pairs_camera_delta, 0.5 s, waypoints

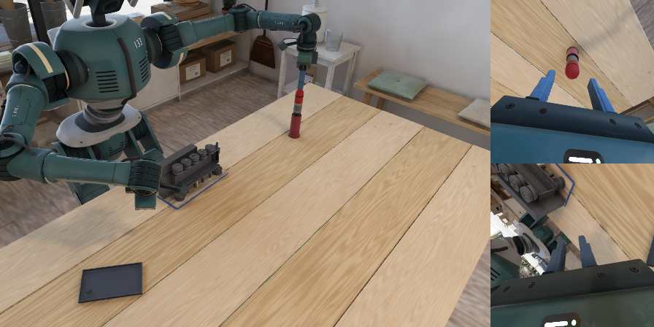R -260 73 1035, -24 22 94, 6 98 -21, 24. L 203 -298 1454, -5 81 59, 15 -58 80, 60. Base. Camera 850, 4 -80 -60

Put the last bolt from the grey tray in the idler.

R: position x=-43 y=+46 z=-57 rotation rx=-23.9 ry=+18.9 rz=+38.5 | L: position x=+0 y=+0 z=+0 | base forward=+0 left=+0 turn_left=+0.0
